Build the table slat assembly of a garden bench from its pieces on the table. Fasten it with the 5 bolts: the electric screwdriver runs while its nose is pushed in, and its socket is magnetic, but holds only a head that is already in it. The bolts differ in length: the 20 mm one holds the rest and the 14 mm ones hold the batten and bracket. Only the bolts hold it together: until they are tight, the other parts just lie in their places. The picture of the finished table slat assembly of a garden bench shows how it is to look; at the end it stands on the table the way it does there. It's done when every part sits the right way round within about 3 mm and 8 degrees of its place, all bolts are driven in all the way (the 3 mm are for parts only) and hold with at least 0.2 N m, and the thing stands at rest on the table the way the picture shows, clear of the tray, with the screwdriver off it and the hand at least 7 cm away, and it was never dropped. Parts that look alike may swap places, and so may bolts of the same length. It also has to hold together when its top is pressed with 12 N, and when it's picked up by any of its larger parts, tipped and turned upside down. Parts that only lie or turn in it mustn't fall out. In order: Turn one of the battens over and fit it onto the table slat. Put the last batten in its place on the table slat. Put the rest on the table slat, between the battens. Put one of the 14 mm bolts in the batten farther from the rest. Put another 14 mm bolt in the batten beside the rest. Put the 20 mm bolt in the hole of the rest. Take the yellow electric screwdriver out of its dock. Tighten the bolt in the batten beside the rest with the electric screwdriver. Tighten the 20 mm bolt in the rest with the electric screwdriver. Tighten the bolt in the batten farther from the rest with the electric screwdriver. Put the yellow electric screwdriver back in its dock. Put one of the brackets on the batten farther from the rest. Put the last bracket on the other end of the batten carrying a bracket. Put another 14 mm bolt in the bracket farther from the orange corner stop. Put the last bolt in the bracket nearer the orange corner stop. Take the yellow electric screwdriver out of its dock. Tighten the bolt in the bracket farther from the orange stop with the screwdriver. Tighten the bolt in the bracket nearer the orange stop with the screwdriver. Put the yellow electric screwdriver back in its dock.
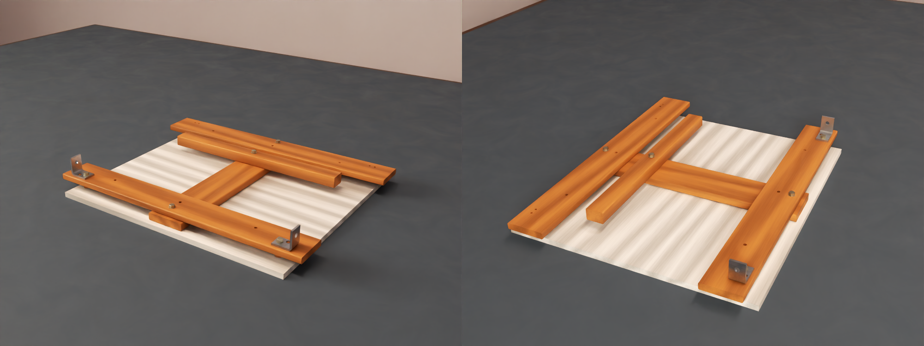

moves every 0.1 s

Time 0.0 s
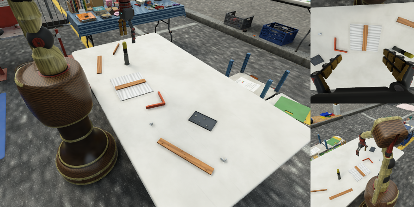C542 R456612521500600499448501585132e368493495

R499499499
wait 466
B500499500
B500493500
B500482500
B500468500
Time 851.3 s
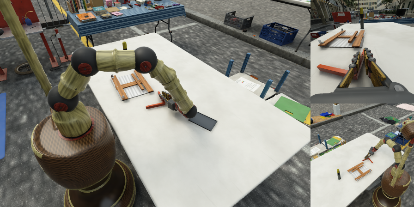C542 R510696483448526581584500554013e484593417

R498501501
R499501500
R499501500
R499498500
hold
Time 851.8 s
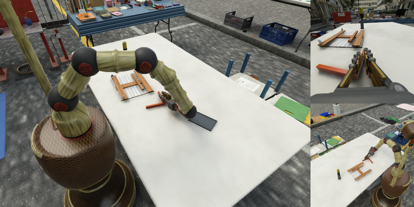C542 R510697484448526581584500554013e485593417

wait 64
R499499499
hold
R500499500500501500487
hold
hold
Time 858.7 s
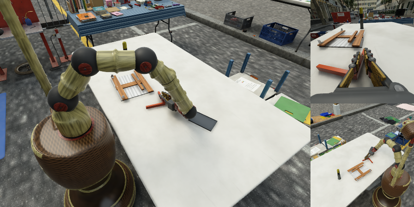C542 R510697483448526582584500554012e485593417

hold
hold
hold
hold
R500497501
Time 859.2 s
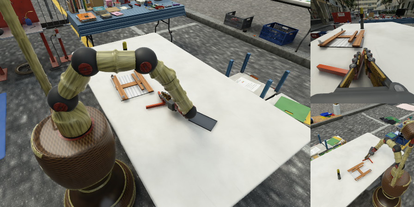C542 R510697484448525582585500553006e485593417

R497495500
R493490500497498498500
R487487500494496496500
R474485501488494492500
R459486500483492490500
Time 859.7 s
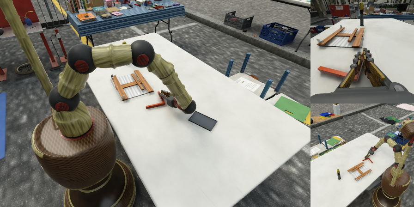C542 R508693484449536578583498555006e479583418

R447488500479490488500
R455489502479490483500
R458492502479489482500
R457493502480489482500
R455492501481490481500
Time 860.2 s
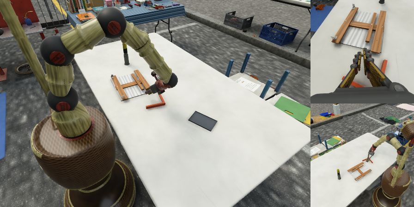C542 R483688485454574549572499569006e452556426

R453492501481490480500
R453492501482490480500
R453492501483490480500
R453494500484490479500
R452495500485489479500
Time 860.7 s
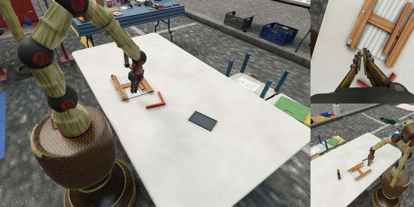C542 R458685485481597516558498581006e420539428

R454497500487490480500
R458500499489491481500
R470504499492494486500
R482508499496497492500
R493508499498499497500
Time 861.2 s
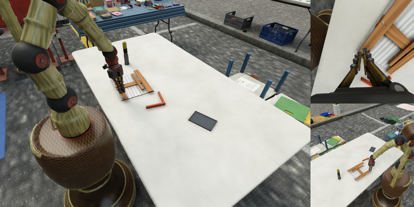C542 R439687486510599498545497589006e405536429

R498505499
R499502499
hold
hold
hold
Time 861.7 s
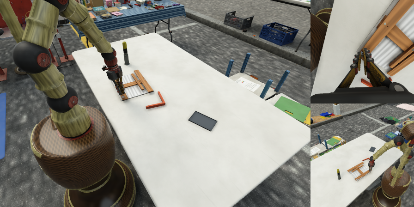C542 R439688486511599497545498589006e405537430

hold
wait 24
R501499499
R502500499
R502502498
R501503498
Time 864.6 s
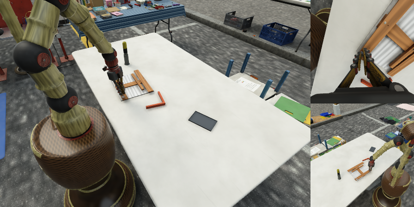C542 R440690486511599497545498589006e406537431

R501502499
R501501499
R500501499
R499501499
R499501499
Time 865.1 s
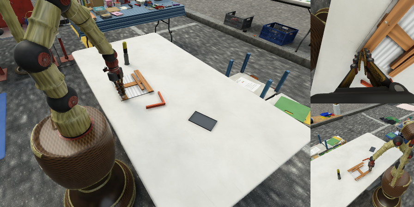C542 R440691486511599497545498589006e407538432

R500501498
R500498499
hold
hold
R499499498
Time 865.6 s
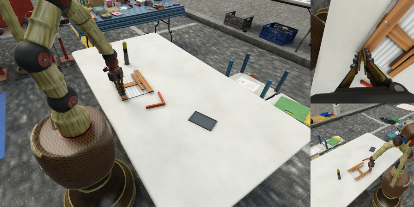C542 R440691486511599497545498589006e407538432

hold
hold
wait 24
R500499499500500499500
R500499499500500498500
R500499499499500498500
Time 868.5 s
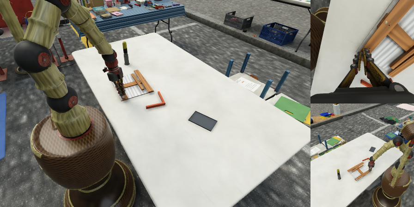C542 R440691486512599497545497589006e406538432

R500500498
hold
hold
hold
R500500498
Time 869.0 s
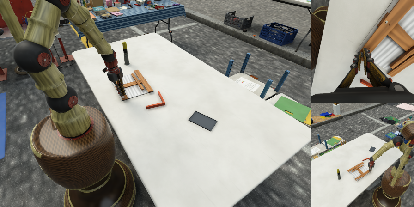C542 R440691486513599496545497589006e406538433

hold
R500500499
hold
hold
R500500498
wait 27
R499500499
hold
hold
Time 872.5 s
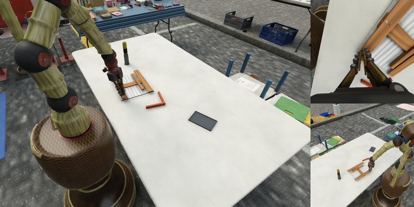C542 R440691486513599496545498589006e406538433

hold
R499499498
hold
R500500498
R501500499
hold
hold
R500499499
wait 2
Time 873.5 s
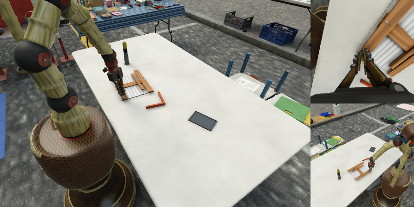C542 R440691486513599496545498589006e406538433

hold
hold
hold
Re499503498
hold
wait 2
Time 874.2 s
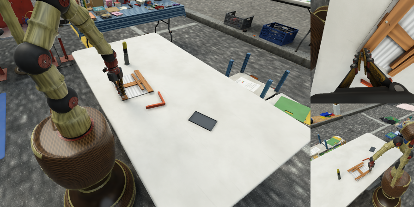C542 R440691486513599496545497589006e406539432

hold
hold
hold
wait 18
R499499499500500498500
R498500499497500493500
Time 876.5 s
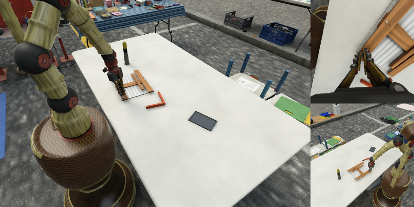C542 R440691486514599496545497589006e406539432

R498499500494499489500
R499499500496500492500
R500499499
R501499497500500500500
R501499497
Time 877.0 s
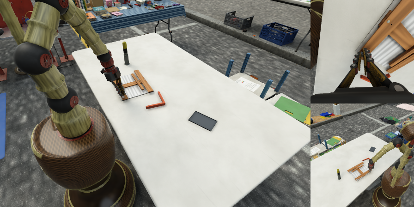C542 R439691486524597491545497589006e403541434

R501500499
hold
R500500501
hold
R499499500
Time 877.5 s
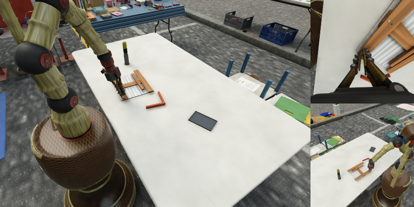C542 R440691486524597490545498589006e404541434

hold
hold
hold
hold
hold
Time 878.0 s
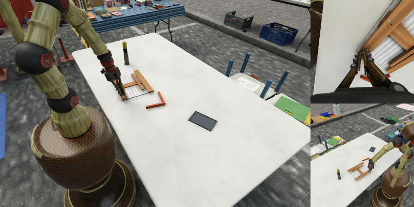C542 R439691486524597491545498589006e403541434

Re499504498
hold
hold
hold
hold
hold
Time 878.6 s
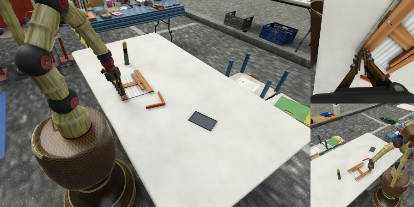C542 R439691486524597491545498589006e403542433

hold
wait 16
R501500498503500505500
R502500497506500511500
R502500498506500510500
R501500499
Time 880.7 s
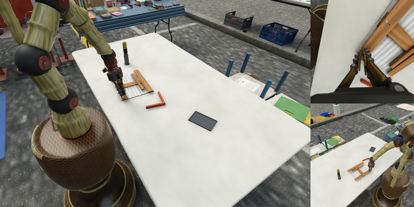C542 R440691486513599497545497589006e405540431

R499500500
R498500500
R497500499
R498500497
hold
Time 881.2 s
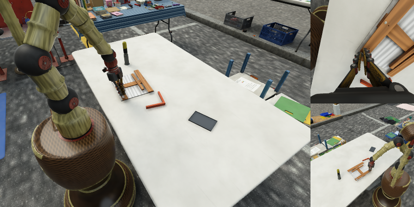C542 R440691487513599497545497589006e405540431

R500499496
R501499498
hold
hold
R500499499
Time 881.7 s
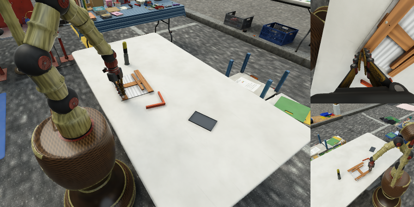C542 R440691486513599497545497589006e405540431

hold
hold
hold
hold
hold
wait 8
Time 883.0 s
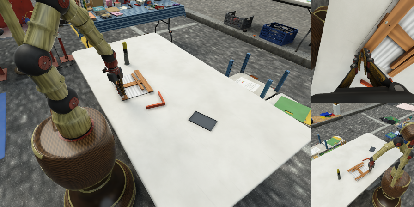C542 R440692486513599497545497589006e405540431

hold
hold
hold
hold
hold
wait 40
